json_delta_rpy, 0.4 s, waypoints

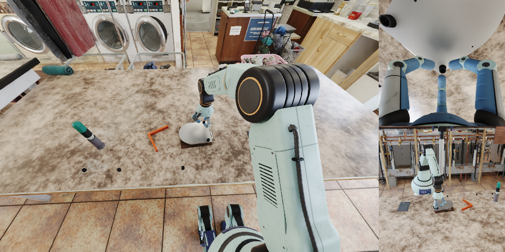R 538 104 58, 0 0 -100, 92 39 0, 31, tips 0 -24 132, 20 11 132, -20 12 132. Base. Camera 57 207 639, 62 -3 -79, -4 -100 0

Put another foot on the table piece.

{"arm": {"position": {"x": -136.8, "y": 67.2, "z": 7.1}, "rotation": {"roll": 0.1, "pitch": 0.4, "yaw": 21.9}, "thumb": {"thumb_x": 0.0, "thumb_y": -0.6, "thumb_z": 0.0}, "index": {"index_x": 0.6, "index_y": -0.2, "index_z": 0.2}, "middle": {"middle_x": 0.2, "middle_y": -0.3, "middle_z": 0.0}}}
